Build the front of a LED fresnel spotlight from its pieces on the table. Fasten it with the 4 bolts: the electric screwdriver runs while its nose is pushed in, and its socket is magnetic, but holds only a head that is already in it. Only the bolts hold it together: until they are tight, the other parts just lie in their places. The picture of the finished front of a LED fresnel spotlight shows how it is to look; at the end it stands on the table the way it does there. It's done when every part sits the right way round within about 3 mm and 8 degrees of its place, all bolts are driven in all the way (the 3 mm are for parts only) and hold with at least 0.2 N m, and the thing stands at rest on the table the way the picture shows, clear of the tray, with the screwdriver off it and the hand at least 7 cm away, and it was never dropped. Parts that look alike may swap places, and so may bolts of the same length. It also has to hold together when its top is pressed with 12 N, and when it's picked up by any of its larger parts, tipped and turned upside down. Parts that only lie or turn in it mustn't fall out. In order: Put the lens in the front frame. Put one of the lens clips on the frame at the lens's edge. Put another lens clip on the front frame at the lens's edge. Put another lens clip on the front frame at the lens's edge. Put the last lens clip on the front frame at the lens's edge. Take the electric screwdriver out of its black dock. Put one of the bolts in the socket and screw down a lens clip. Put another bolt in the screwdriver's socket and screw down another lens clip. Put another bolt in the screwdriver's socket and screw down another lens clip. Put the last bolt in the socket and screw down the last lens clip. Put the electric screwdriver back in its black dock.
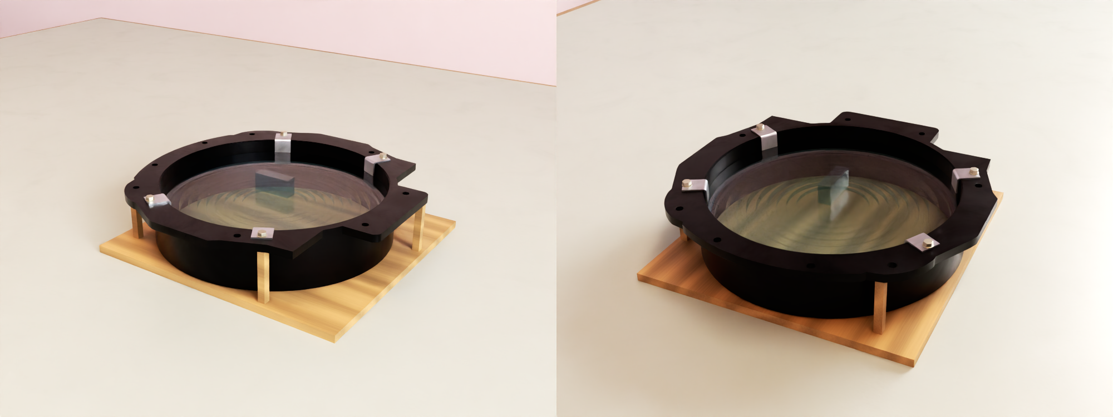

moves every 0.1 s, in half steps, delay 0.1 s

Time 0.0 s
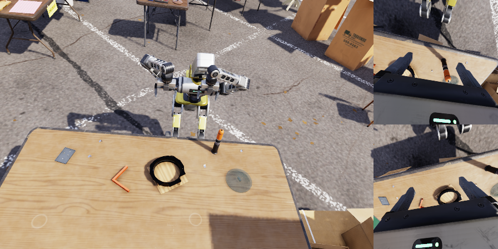C547 R501758545500600500600500500110e467733601 L570761553500600500600500500110e629740575

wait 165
R500498500 L500498500
R500488500e500488500 L500488500e500488500
R500474500e500474500 L500474500e500474500
R500460500e498458500 L500460500e502458500
R500450500e498448500 L500450500e502448500
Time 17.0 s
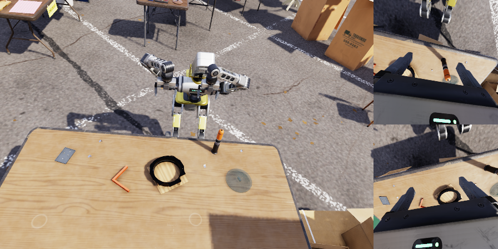C547 R501755545500600500600500500110e467731601 L570758553500600500600500500110e629737575

R500442500e498440500 L500442500e502440498
R500436500e496432500 L500436500e502434496
R500432500e494424500 L500434500e504428494
R500432500e490418499 L500434500e509422491
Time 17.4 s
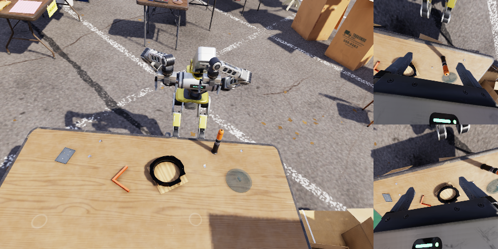C547 R501743545500600500600500500110e468720601 L570746553500600500600500500110e628726576

R500438498e488414501 L500436500e511422487
R502444498e488412503 L498444500e513428479
R502454498e488414505 L498454500e516436473
R502466498e488424507 L498466500e516448471
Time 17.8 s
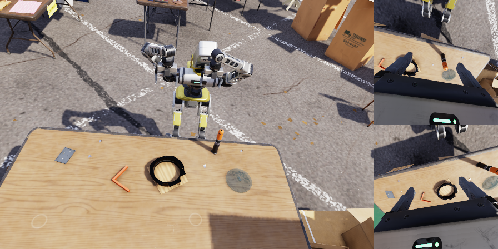C547 R501730545500600499600500500110e468710600 L570733553499600500600501500110e627714578

R500480496e488440505 L500480500e516462473
Re488460503 Le513476479
hold
hold
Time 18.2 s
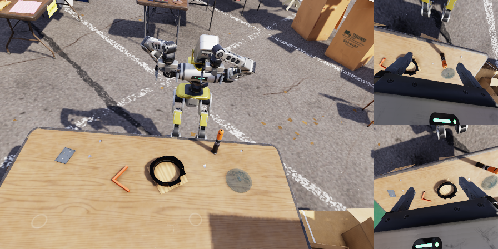C547 R501725545500600500600500500110e467701601 L570728553500600500600500500110e629707575

hold
L500496500
hold
hold
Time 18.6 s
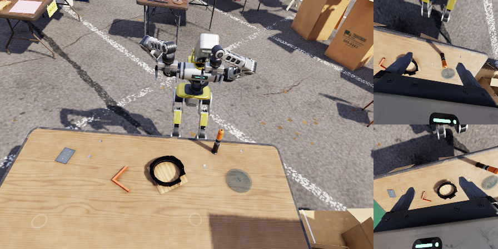C547 R501725545500600500600500500110e467700601 L570728553500600500600500500110e630707575

hold
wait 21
R502500500 B500500503
R506500498500498500500 L504500500500498500500 B500500510
R514500493500496500500e501508480 L512500501500496500500 B500500519
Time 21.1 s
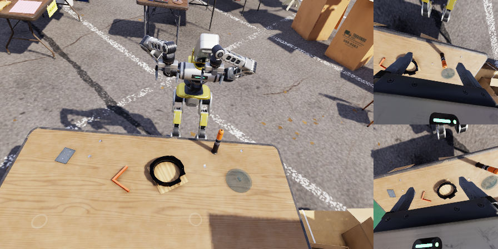C547 R501725545500600500600500500110e467700601 L570728553500600500600500500110e630706575

R523500488500494500500e501516464 L522500502500494500500 B500500528
R525500484500492500500e502522456 L524500502500492500500 B500500536
R526502487500492500500e505520458 L524500505500492500500 B500500545
R526506489498492498500e504518468 L523500507500492500500 B500500553
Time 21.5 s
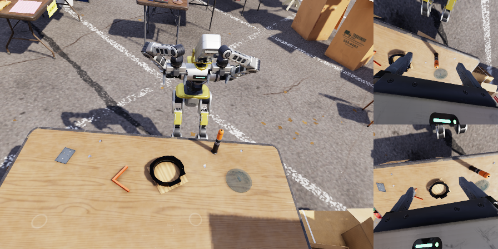C547 R515725537500600500599500515110e471703588 L582728555500600500599500514110e637707582

R524508492498492498500e504514476 L523500508500492500500 B500500560
R521508496498494498500e504512480 L521500509500494500500 B500500565
R517506498499494498500 L517500507500494500500 B500500571
R515506499499494497500e503510484 L515500507500494500500e510496514 B500500575
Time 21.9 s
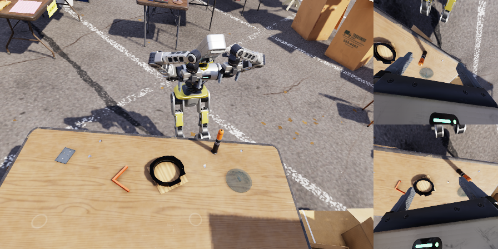C547 R536727531501600499594499534110e483706568 L598728561500600500594500534110e650707598

R515504501498494499500 L512500507500494500500 B500500579
R511504500498496499500e503510488 L509500509 B500500582
R508502502 L507500508500498500500 B500500584
R506504501501498498500 L506498506500498500500 B500500584
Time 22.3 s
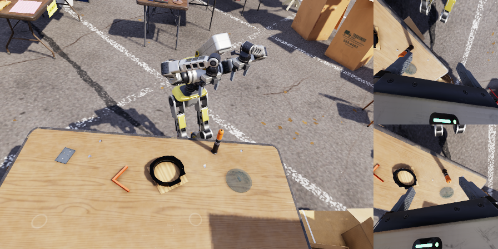C547 R567728529503600499579499561110e502708549 L619728576500600500580500560110e658707623

B501500583
R500500500 B501500582
L500500497 B500500580
R496498499500502500500 L497500497 B500500576
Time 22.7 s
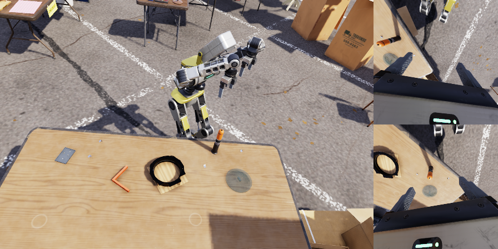C547 R594728534503600500561498579110e526708537 L633728593500600500562500579110e659707648

R493496498 L495500494500502500500 B500500572
R491496495498504501500 L494500489500504500500 B500500566
R490496492498504501500e490492507 L495500486500504500500 B500500560
R489494493499506503500 L494500487500506500500 B500500554
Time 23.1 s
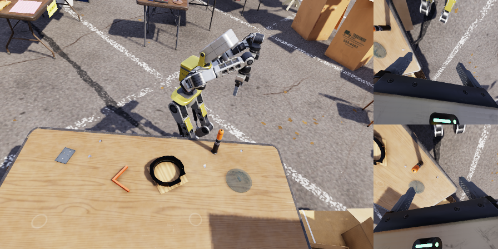C547 R614727542503600500546499589110e548708532 L640728607500600500546500589110e655707667

R488494491501506502500e485488511 L493500483500506500500 B500500546
R486494487501506502500 L493500481500506500500 B500500538
R481492484499508503500e478486510 L492500479500506500500 B500500529
R480492485499508503500e476484511 L492500477500508500500 B500500521
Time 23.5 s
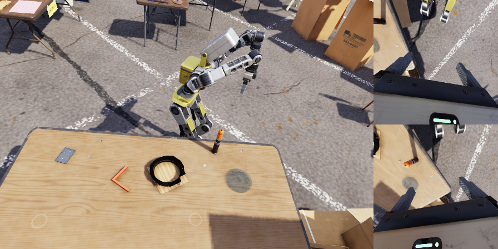C547 R623726548501600500538499593110e560706533 L642728614500600500538500592110e649707677

R478496483498508501500e468482511 L492500477500508500500 B500500512
R473500481500508500500e463486509 L493500477500508500500 B502500501
R468500478500510500500e459490506 L491500473500510500500 B510500487
R464500476500510500500 L491500467500512500500 B522499472
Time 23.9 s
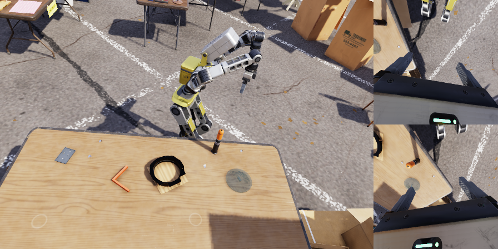C547 R620725545500600499542500591110e558703535 L642728611500600500541500591110e647706676

R463502474500512500500e456500494 L490502461500514500500 B535499457
R460504474501514502500 L489504461502514499500 B545498444
R460500482501514502500 L487500469500512500500 B552497435
R464500488500510500500e468504499 L487500475500510500500 B556496429
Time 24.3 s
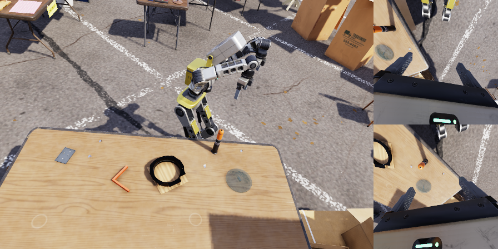C547 R612725527500600500561500579110e548703530 L647728586500600501562500579110e660706652

R474500492500508500500 L489500481500508500500 B558496427
R483500497 L490500490 B557496428
R494500499 L498500497 B553497433
R506498500500498500500 L503500503500498500500 B545498442
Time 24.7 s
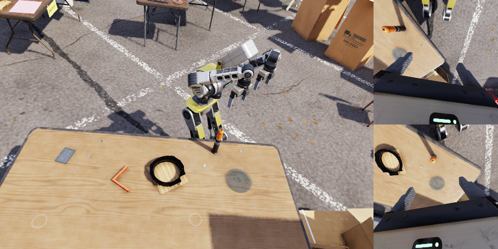C547 R603725505500600500580500561110e541704523 L653728553500600501580500560110e679706614

R518498502500494500500 L508500512500494500500 B536498454
R528498502500490500500 L514500520500492500500 B525499468
R537500501500490500500 L521498522500490500500 B513499483
R546500502498488499500 L526498525500488500500
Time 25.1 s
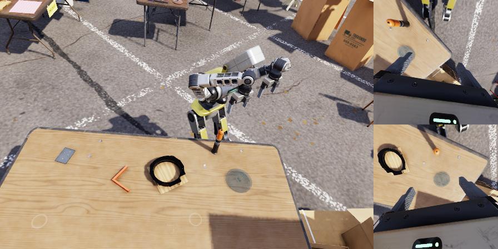C547 R602725494500600500584500554110e542703518 L656728537500600501584500554110e690706591

R543498505498488499500 L525498526498488499500
R531498503500492500500 L518500518498492499500
R518500500500496500500 L511500509500494500500
hold
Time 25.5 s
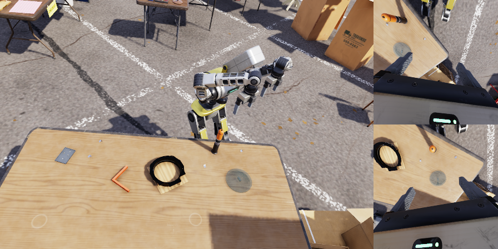C547 R610725494500600500580500560110e549701517 L661728541500600500580500560110e695707594

R502500501
L500500500
hold
hold
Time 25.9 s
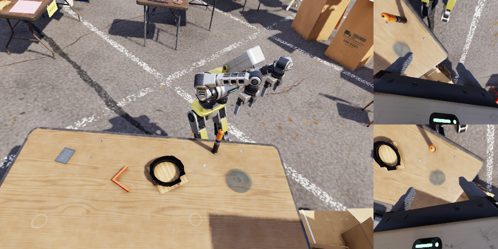C547 R611725494500600500580500560110e550701517 L661728541500600501580499560110e695707595

R498500499
R500500500 E496501
E477506
E446514
E411522
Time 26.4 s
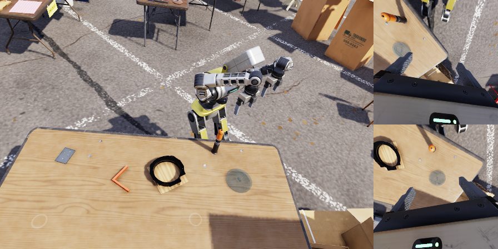C547 R611725494500600500580500560110e550701517 L661728541500600501580500560110e695707595

E384529
E370533
E373532
E392527
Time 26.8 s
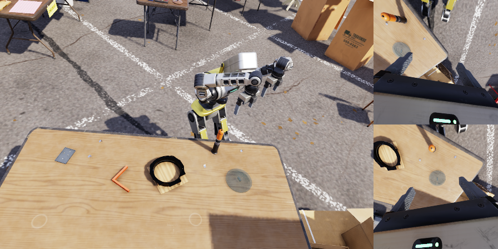C547 R611725494500600500580500560110e550701517 L661728541500600501580500560110e695707595

E426519
hold
hold
hold
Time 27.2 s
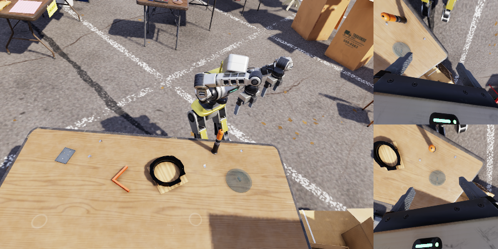C547 R611725494500600500580500560110e550701517 L661728541500600501580499560110e695707595

hold
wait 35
R498500498500502500500
R495500495500508498500
R491502491501514496500
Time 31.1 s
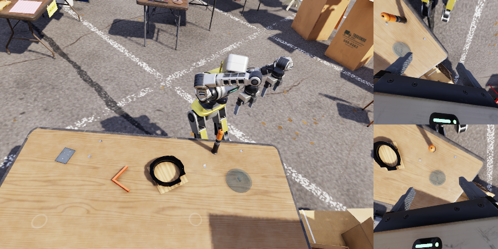C547 R611725494500600500580500560110e550701517 L661728541500600501580499560110e695707595

R484504486501520496500
R479506483503526493500
R477506479503530492500
R472508476505536491500
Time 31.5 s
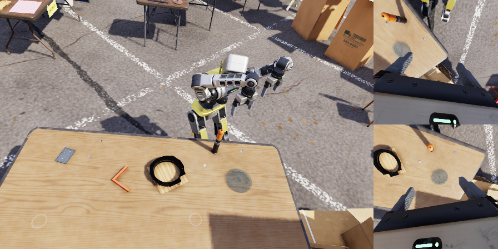C547 R607726490505600501589495545110e546702517 L661728541500600501580500560110e695707595

R468510474507542491500
R466514471508546489500
R463516469510552488500
R459520467512556488500
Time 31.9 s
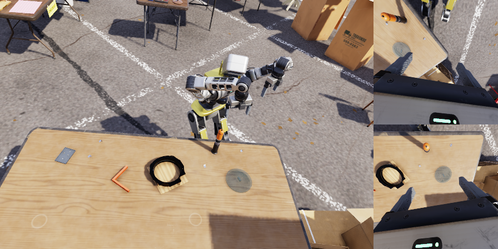C547 R601729485513599503598487515110e539705516 L661728541500600501580500560110e695707595

R457526468514560488500
R455532466518564485500
R455538466522566485500
R457544468526568486500
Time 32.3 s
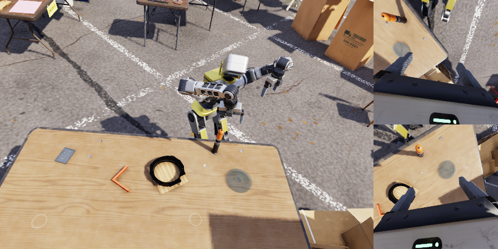C547 R591734477525596507592478468110e529711516 L661728541500600501580500560110e695707595

R459550469530570486500
R464556471535570487500
R468562472540572486500
R475568477545572488500
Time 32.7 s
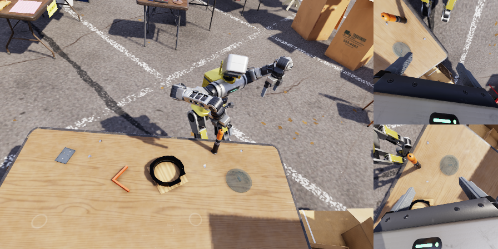C547 R583746471540591512561483423110e519722515 L661728541500600501580500560110e695707595

R481574482549570487500
R490578485553568488500
R498584488559566492500
R509588495564564493500
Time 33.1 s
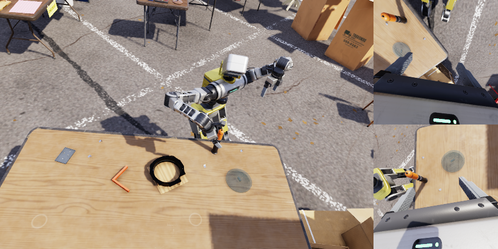C547 R580762467557580519514514402110e511737514 L661728541500600501580500560110e695707595

R520590499566560495500e486588490
R529594502568556498500e498592486
R537594503567548503500e509590480 Le500500500
R543586502555536506500e519582477
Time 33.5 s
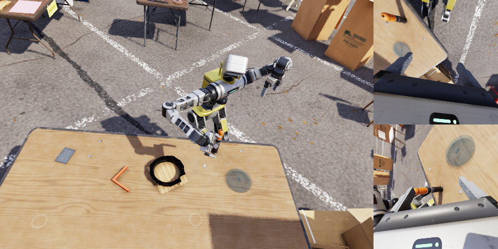C547 R584782467569566529475559423110e508755512 L661728541500600501580499560110e695707595

R546570499540522511500e529562474
R544566500530512514500e534552471
R542554498520506515500e538540470
R544548498515502518500e542528470
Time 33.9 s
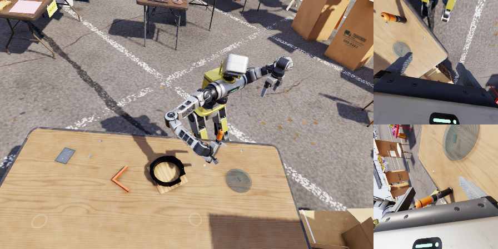C547 R594796467569562537460575448110e514770507 L661728541500600501580499560110e695707595

R546542499511500521500e546518467
R550536499507500521500e548512467
R550528499503498522500e550504467
R550522499501498524500e552496466
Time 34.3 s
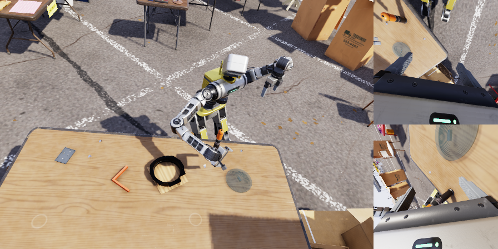C547 R604805467559569542449572453110e524774500 L661728541500600501580499560110e696706595

R550518497498498527500e554490466
R548512495496500527500e556482468
R546508496494500527500e555476472
R544504494492500527500e555470474
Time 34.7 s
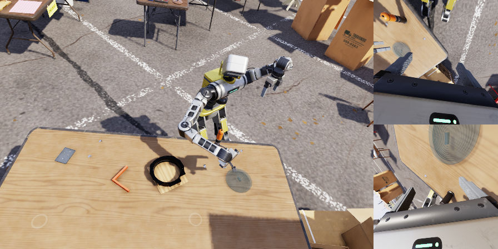C547 R614808466545579541437561452110e535773492 L661728541500600501580499560110e695707595

R541500492488502528500e555468478 Le502500500
R539494490486504526500e552464483
R537490489483504525500e550460485
R530490486483506525500e549460489 Le500502500
